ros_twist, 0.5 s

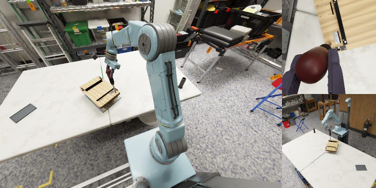R 546 196 297, -20 45 -87, 90 44 2, 34. Base. Camera 11 159 688, 59 -21 -78, -34 -94 0

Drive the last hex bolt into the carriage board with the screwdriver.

twist: {linear: {x: 0.001, y: 0.000, z: -0.002}, angular: {x: 0.00, y: 0.00, z: 0.00}}
gripper: {position: 0.026}
cmd_vel: {linear: {x: 0.000, y: 0.000}, angular: {z: 0.000}}
